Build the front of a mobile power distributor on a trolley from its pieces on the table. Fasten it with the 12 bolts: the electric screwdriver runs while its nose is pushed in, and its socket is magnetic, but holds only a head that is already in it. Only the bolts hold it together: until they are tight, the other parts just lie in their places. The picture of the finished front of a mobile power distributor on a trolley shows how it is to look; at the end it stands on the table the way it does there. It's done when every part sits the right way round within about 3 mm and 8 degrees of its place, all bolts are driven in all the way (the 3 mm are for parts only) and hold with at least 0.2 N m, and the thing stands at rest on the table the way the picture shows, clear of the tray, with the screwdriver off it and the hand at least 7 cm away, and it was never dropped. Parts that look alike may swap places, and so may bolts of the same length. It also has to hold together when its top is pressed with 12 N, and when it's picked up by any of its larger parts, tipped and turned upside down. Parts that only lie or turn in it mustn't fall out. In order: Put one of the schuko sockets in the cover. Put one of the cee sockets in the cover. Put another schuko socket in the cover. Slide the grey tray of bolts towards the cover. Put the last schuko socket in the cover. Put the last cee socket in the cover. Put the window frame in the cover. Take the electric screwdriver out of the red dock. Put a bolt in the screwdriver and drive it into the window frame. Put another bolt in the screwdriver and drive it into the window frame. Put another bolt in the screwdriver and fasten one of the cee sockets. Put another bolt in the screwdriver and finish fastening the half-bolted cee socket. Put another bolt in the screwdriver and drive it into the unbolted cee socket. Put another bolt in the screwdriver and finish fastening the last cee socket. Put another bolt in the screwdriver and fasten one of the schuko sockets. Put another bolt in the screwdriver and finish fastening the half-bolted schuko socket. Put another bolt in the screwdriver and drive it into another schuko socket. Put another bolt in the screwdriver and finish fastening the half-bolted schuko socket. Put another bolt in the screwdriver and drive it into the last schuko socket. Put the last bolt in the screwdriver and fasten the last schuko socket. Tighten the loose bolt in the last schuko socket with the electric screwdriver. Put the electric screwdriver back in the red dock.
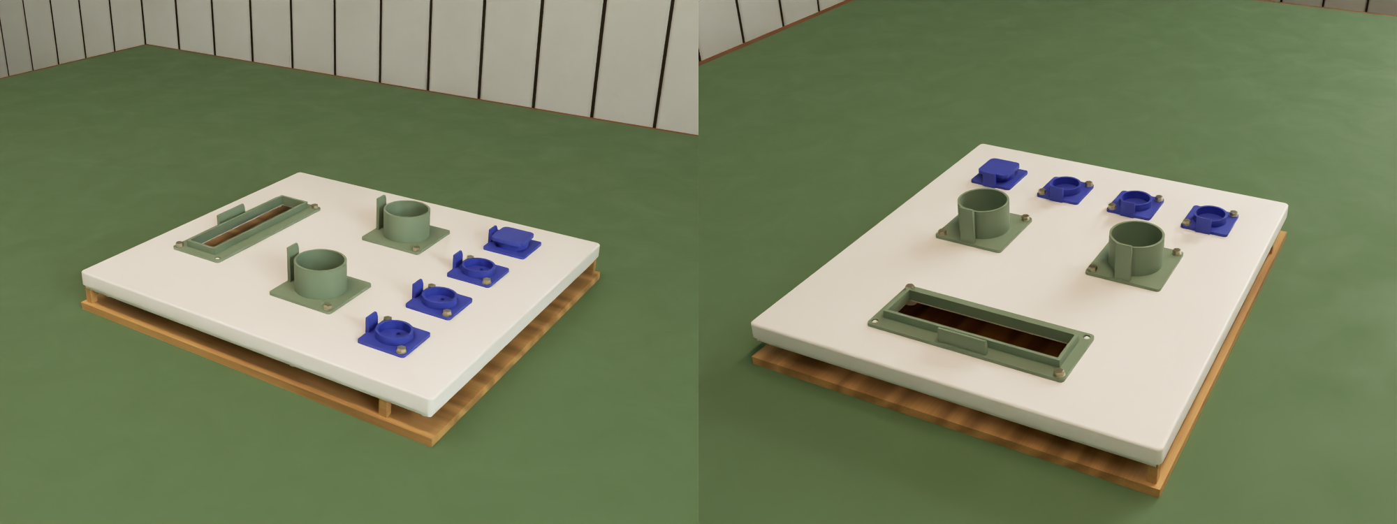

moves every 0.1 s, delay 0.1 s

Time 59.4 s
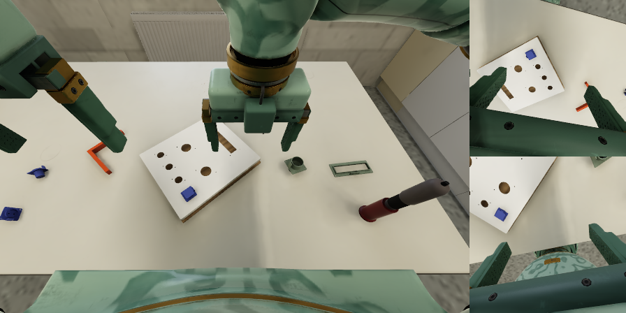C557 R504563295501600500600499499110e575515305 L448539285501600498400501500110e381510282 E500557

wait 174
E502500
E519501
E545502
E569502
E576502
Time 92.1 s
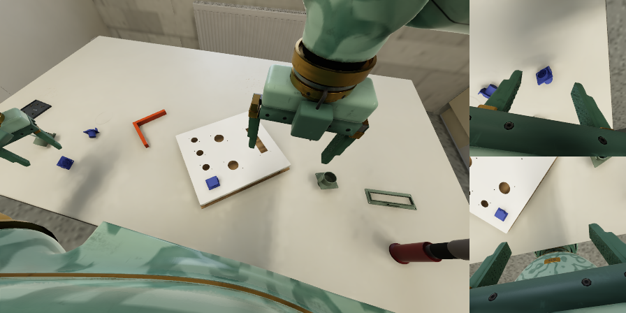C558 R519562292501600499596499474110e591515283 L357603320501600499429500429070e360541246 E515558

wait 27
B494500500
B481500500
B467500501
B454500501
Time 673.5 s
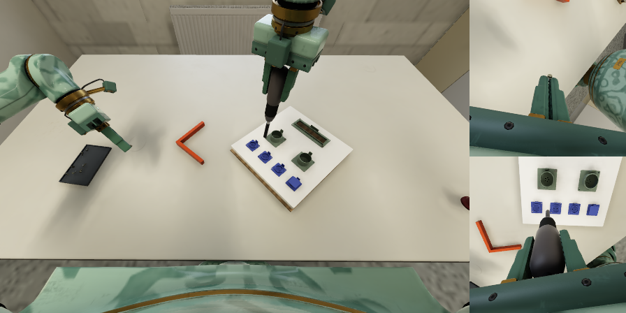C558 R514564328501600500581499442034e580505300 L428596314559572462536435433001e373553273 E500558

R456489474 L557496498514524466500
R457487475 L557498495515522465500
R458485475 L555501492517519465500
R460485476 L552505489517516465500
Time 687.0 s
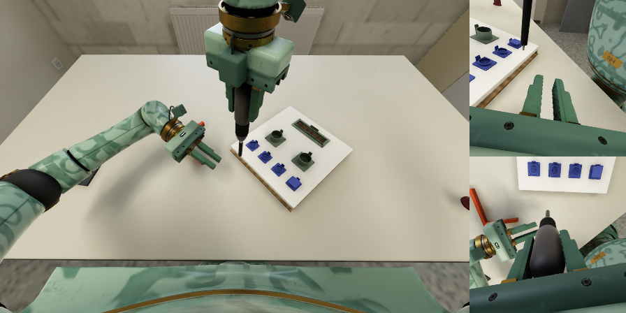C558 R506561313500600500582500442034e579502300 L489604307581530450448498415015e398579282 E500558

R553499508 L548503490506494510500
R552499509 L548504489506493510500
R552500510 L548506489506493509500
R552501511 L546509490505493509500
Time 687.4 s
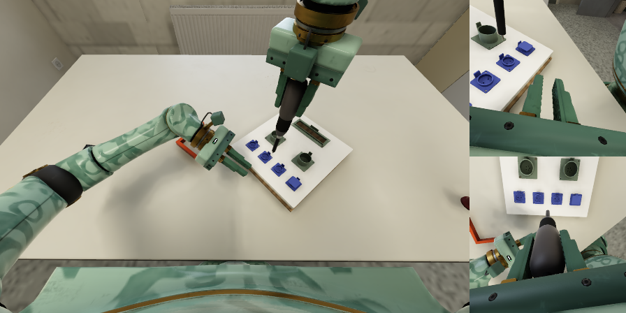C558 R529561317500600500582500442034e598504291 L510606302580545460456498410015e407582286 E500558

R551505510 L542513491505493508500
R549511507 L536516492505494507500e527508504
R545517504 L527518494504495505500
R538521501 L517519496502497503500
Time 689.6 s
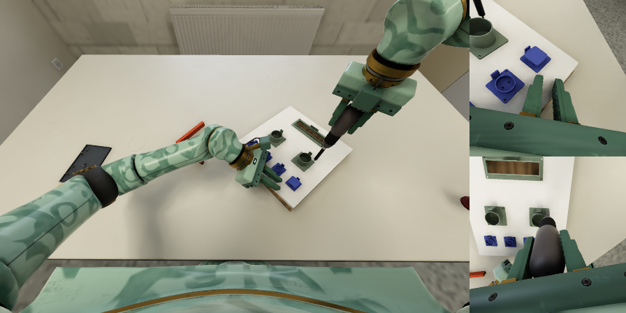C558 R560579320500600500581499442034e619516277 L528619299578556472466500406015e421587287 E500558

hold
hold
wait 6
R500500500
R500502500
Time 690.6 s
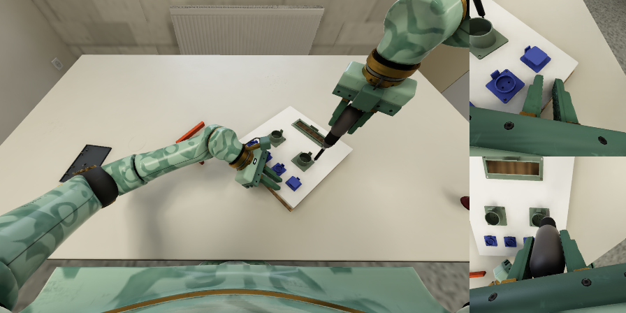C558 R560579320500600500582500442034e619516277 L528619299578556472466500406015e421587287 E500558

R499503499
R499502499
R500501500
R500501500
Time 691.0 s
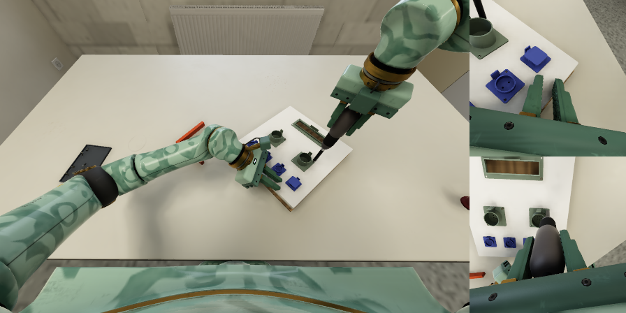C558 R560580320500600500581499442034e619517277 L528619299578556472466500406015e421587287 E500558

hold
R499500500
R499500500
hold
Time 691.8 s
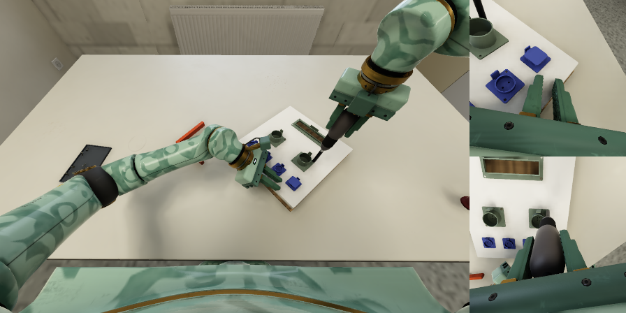C558 R559582320501600500581499442034e619517277 L528619299578556472466500406015e421587287 E500558

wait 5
R500500500
R500501500500501500500
R500502500
R500503500
R500505500
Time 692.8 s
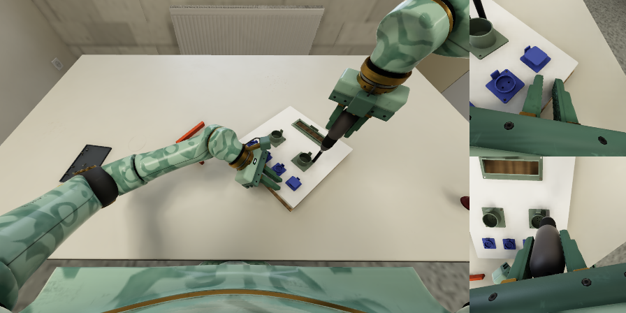C558 R560582320501600500581499441034e619518278 L528619299578556472466500406015e421587287 E500558

R499505500
R499504499
R500503499
R501503500 L500504500
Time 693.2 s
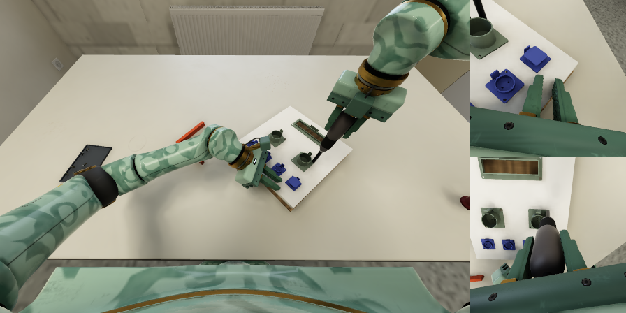C558 R559583320501600499581499441034e619518278 L528619299578556472466500406015e421587287 E500558

hold
R501503501
hold
R501503501
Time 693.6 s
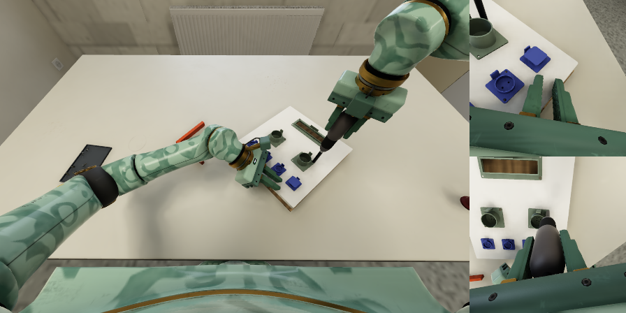C558 R560583320501600499581499441034e619518278 L528619299578556472466500406015e421587288 E500558

hold
hold
R500503500
R500502500
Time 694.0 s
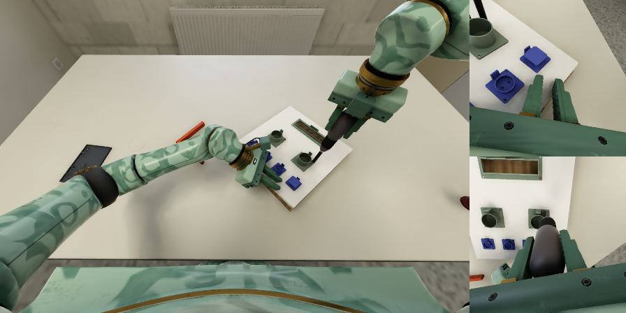C558 R560583320500600499581499441034e619518278 L528619299578556472466500406015e421587288 E500558

R500500500
R501500501
hold
R500501500
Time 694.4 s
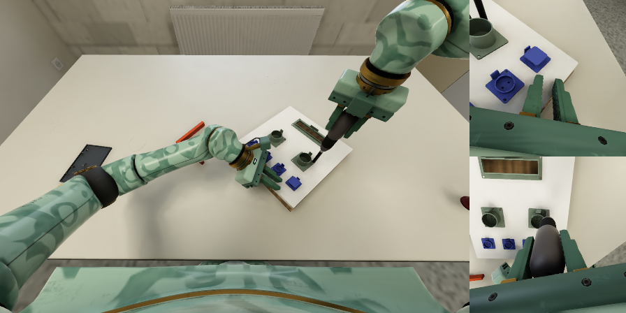C558 R560582320500600499581499441034e619518278 L528619299578556472466500406015e421587287 E500558

R500501500
hold
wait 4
R501500500
R501498500
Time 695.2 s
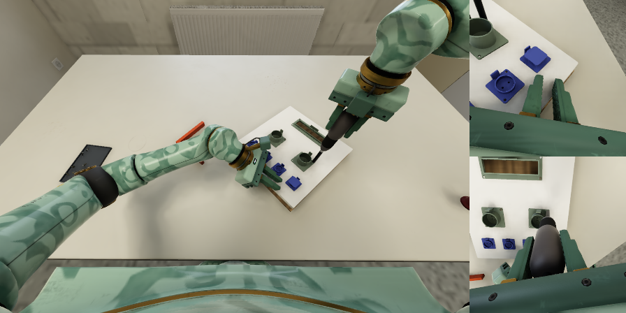C558 R560582320501600499581499441034e619518278 L528619299578556472466500406015e421587287 E500558

R500496500
R500494500
R500494500
hold
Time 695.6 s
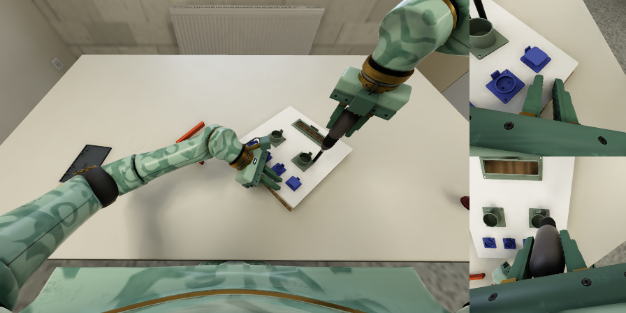C558 R560581320501600500581499441034e619517277 L528619299578556472466500406015e421587287 E500558

hold
hold
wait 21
R499499500500499500500
R499500499
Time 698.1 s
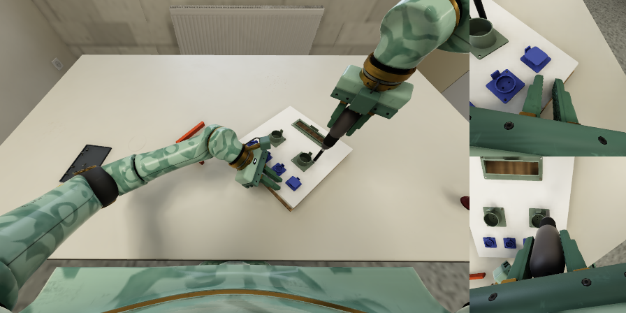C558 R560580320501600500581499442034e619517277 L528619299578556472466500406015e421587287 E500558

hold
R500500500
R500500500
hold
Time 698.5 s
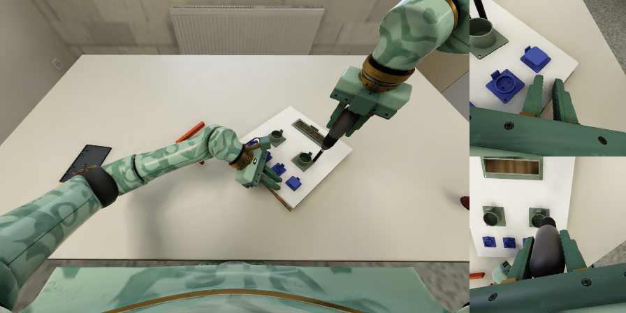C558 R559581320501600500581499442034e619517277 L528619299578556472466500406015e421587287 E500558

hold
R500500499
hold
R500499500
R500499501
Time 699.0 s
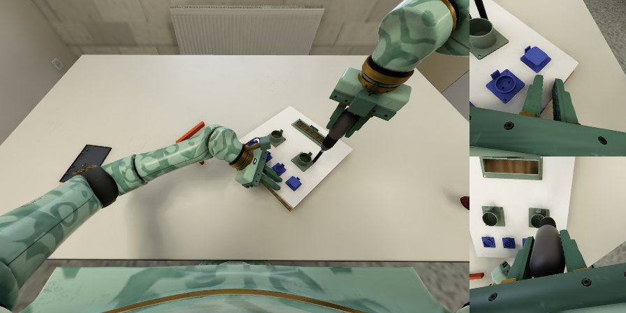C558 R559581319501600500582499442034e619517277 L528619299578556472466500406015e421587287 E500558

hold
hold
R499499500
hold
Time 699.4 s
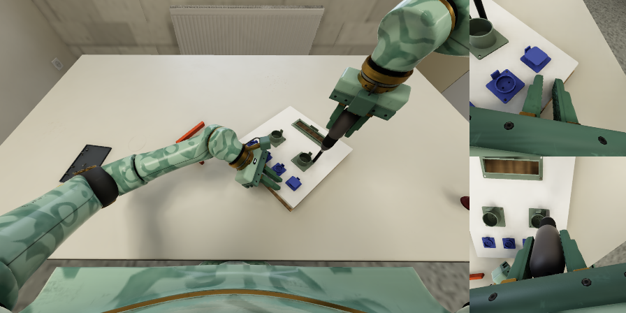C558 R560581320501600499581499442034e619517278 L528619299578556472466500406015e421587287 E500558

R499499499
R500499499
hold
hold
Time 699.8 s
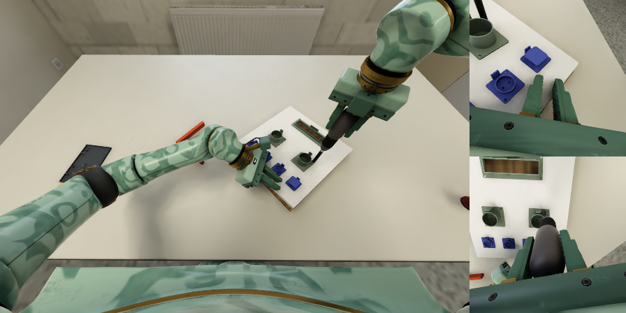C558 R559582320501600500582499442034e619517277 L528619299578556472466500406015e421587287 E500558

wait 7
R500501500
R500502500
R500503501
R500504501
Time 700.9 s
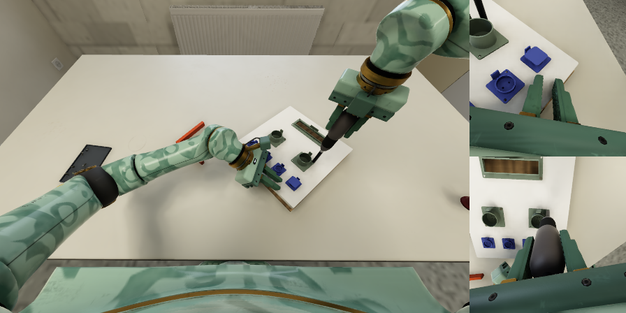C558 R559582320501600499581499442034e619518278 L528619299578556472466500406015e421587287 E500558

R500504500
R500504500
R500504499
hold
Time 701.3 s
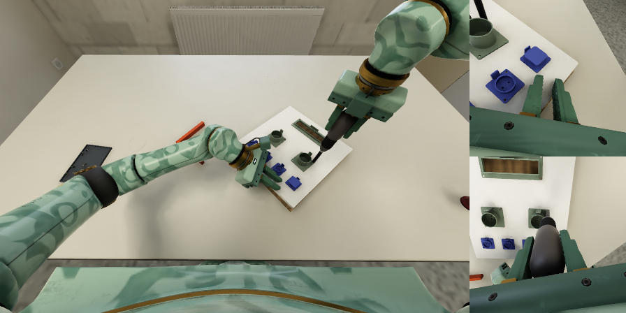C558 R559583320501600499581499442034e619518278 L528619299578556472466500406015e421587288 E500558

R501503500500500501500
hold
hold
R500503500
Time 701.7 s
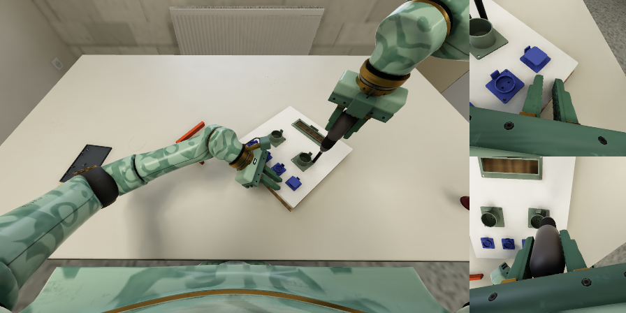C558 R560583320500600500581499442034e619518278 L528619299578556472466500406015e421587287 E500558

R500503501
hold
R500503500
R500503499
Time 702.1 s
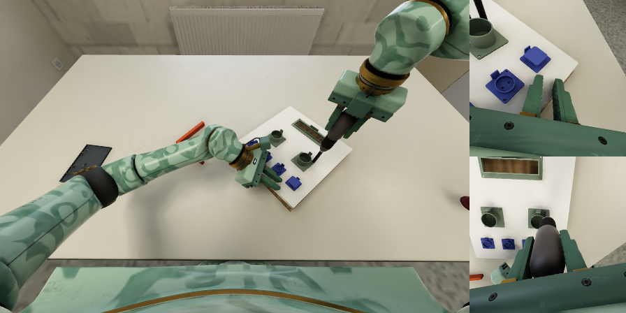C558 R560583320500600499581499442034e619518278 L528619299578556472466500406015e421587287 E500558

R500503499
hold
R500501499
R500499499
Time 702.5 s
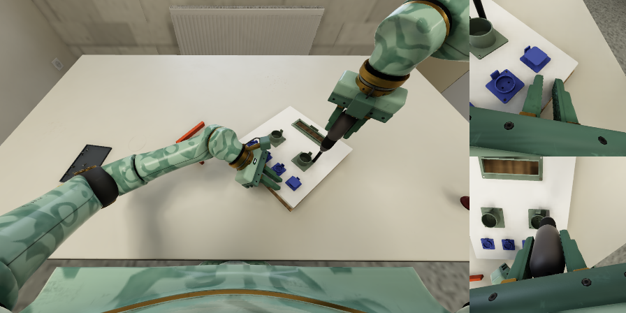C558 R560583320501600500582499442034e619518278 L528619299578556472466500406015e421587287 E500558

hold
hold
hold
hold
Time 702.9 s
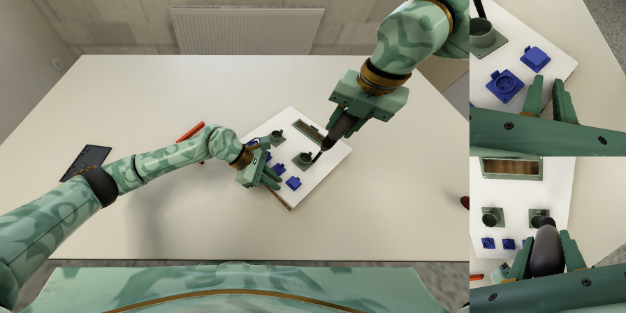C558 R560582320501600500582499442034e619518277 L528619299578556472466500406015e421587287 E500558

hold
hold
hold
hold
R499499500
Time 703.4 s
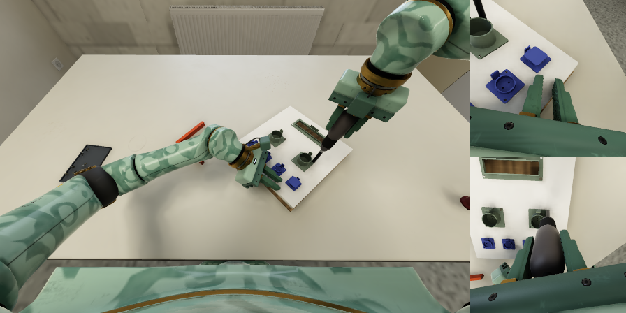C558 R560582320501600500582499442034e619518277 L528619299578556472466500406015e421587287 E500558

R500498500
R500496500
R500494499
R499493499
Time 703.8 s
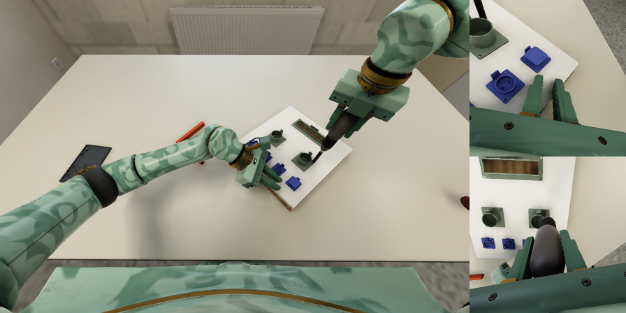C558 R560582320500600499581499442034e619517277 L528619299578556472466500406015e421587287 E500558

hold
R500498500
hold
hold
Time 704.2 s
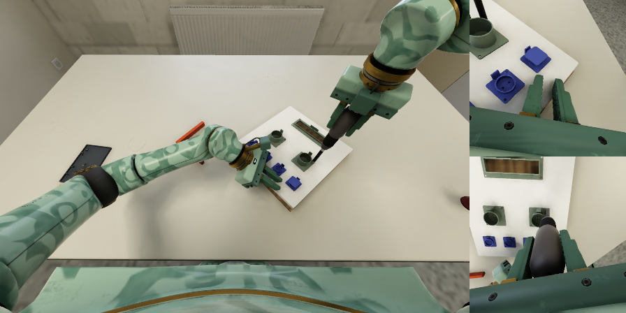C558 R559580320500600499581500442034e619517277 L528619299578556472466500406015e421587287 E500558

hold
hold
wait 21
R500499500500500499500
hold
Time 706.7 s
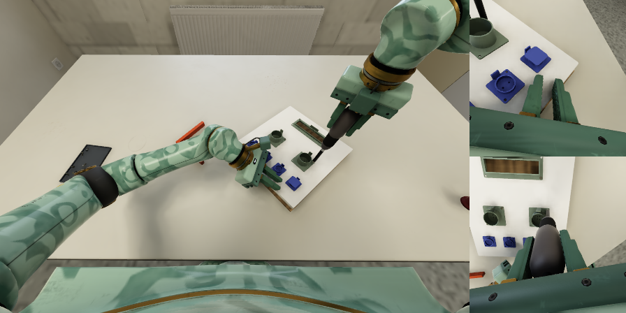C558 R560580320500600499581499442034e619517277 L528619299578556472466500406015e421587287 E500558

R500500500
hold
R500500500
hold
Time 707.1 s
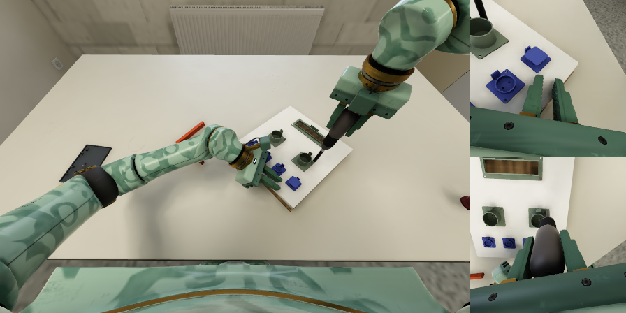C558 R560581320501600499581499442034e619517278 L528619299578556472466500406015e421587287 E500558

hold
R500499499
hold
R501499500
hold
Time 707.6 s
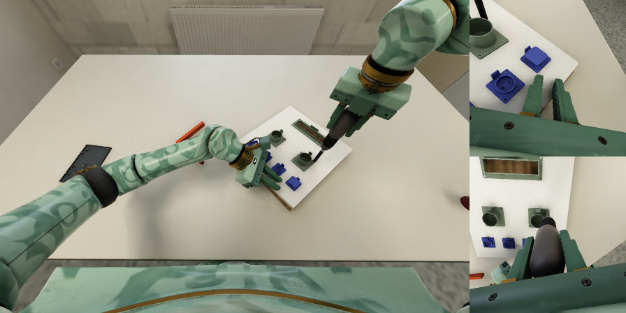C558 R560581320501600499581499442034e619517277 L528619299578556472466500406015e421587287 E500558

R501499501
R500499501
R499499500
R498499500
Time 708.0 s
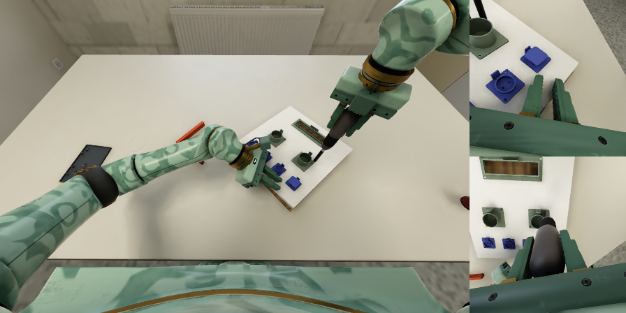C558 R560581320501600499581499442034e619517278 L528619299578556472466500406015e421587287 E500558

R499499499
hold
R501499499
hold
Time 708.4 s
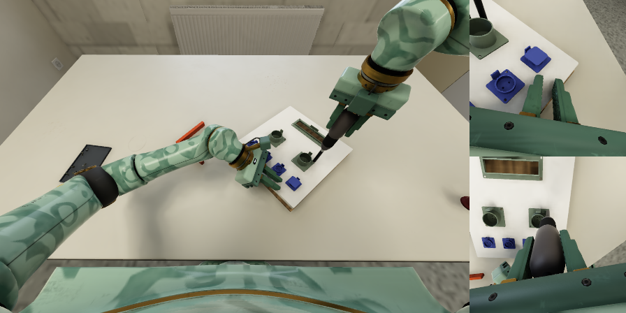C558 R560581320501600499581499442034e619517278 L528619299578556472466500406015e421587287 E500558

R501499500
hold
R500499501
R499499501
R498500500
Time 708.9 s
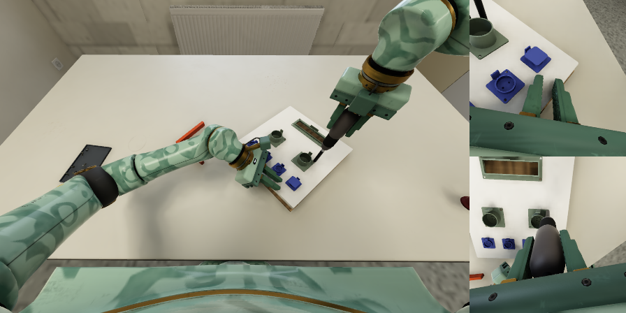C558 R560581320501600499581499442034e619517278 L528619299578556472466500406015e421587287 E500558

R499499499
R500499498
hold
hold
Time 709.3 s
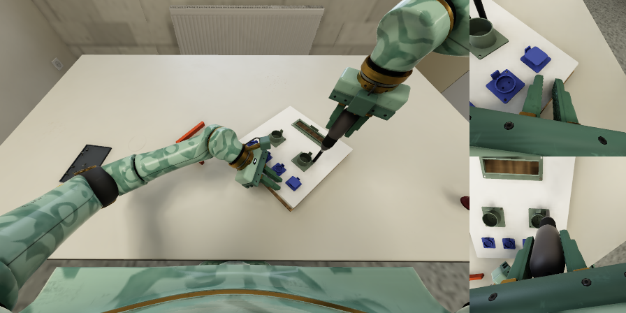C558 R560582320501600499581499442034e619517278 L528619299578556472466500406015e421587287 E500558

hold
hold
hold
hold
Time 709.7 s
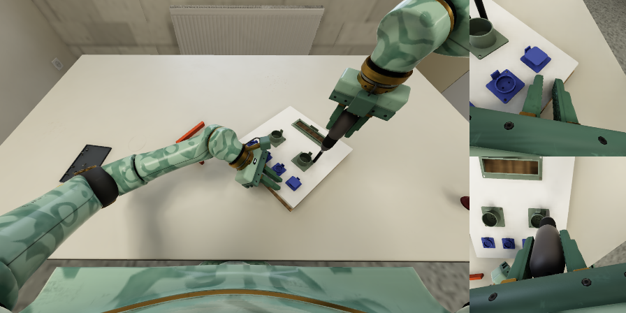C558 R560582320501600499581499442034e619517278 L528619299578556472466500406015e421587287 E500558

hold
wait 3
R501500500
R501501500
R500503500
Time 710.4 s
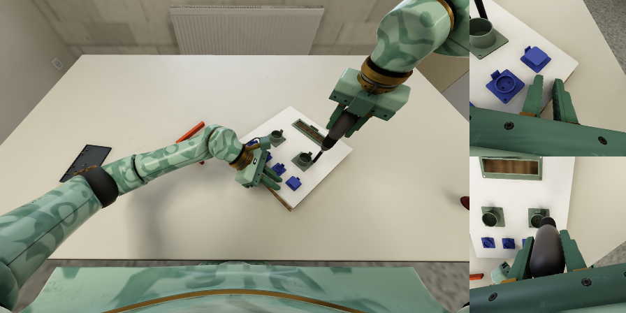C558 R560582320501600499581499442034e619518277 L528619299578556472466500406015e421587287 E500558

R500504501
R500505501
R500505500
R500505499
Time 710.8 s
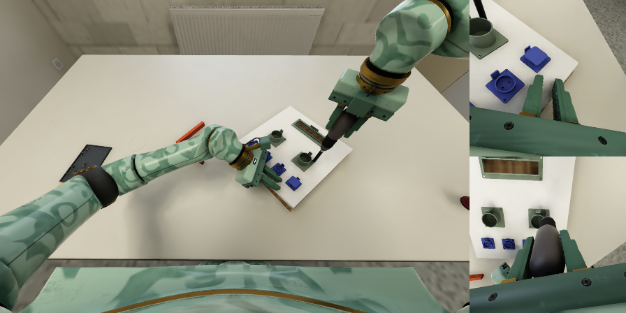C558 R560583320501600499581499442034e619518278 L528619299578556472466500406015e421587287 E500558

hold
R501503499
hold
R501502500
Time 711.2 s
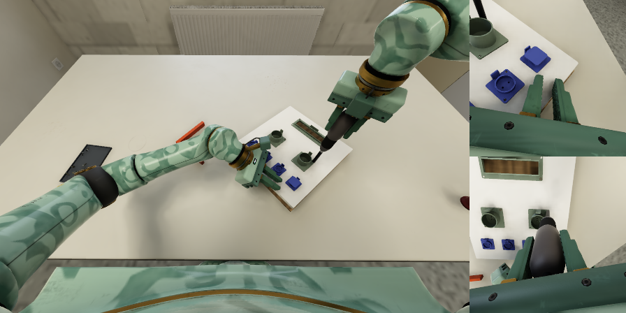C558 R560583320501600500582499442034e619518278 L528619299578556472466500406015e421587287 E500558

hold
hold
R500503500
hold
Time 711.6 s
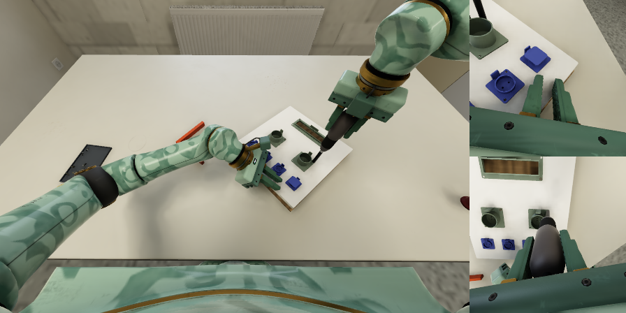C558 R560583320501600499582499442034e619518278 L528619299578556472466500406015e421587287 E500558

R499502499
R500502499
hold
R501502500
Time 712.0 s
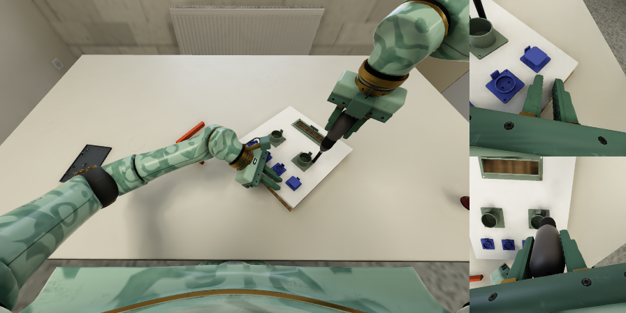C558 R560583320501600500582499442034e619518278 L528619299578556472466500406015e421587287 E500558

hold
R501501499
R501499499
hold
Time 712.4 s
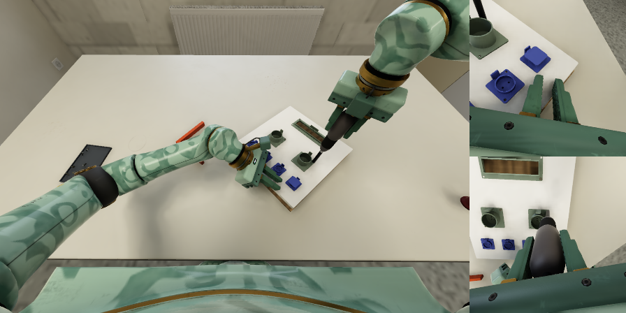C558 R560583320501600500582499442034e619518277 L528619299578556472466500406015e421587287 E500558

R500500500
hold
hold
hold
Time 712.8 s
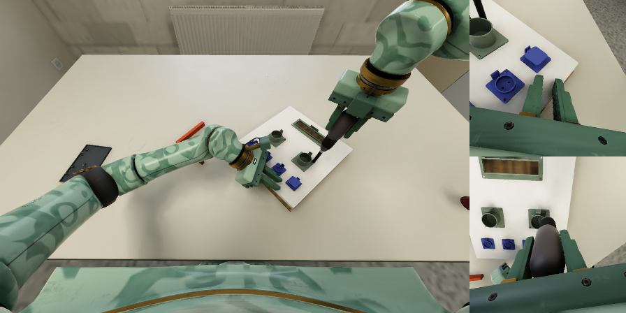C558 R560583320501600500581499442034e619518278 L528619299578556472466500406015e421587287 E500558

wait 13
R500501499
R500503499
L499505499
R501503500
R501503500 L500506500
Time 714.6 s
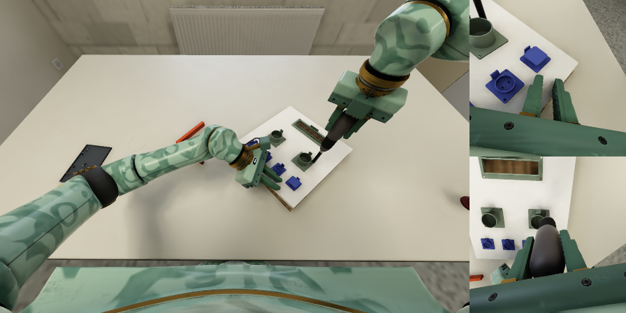C558 R560583320501600500582499442034e619518278 L528619299578556472466500406015e421587287 E500558

R501504500 L500506500
hold
R500504500
hold
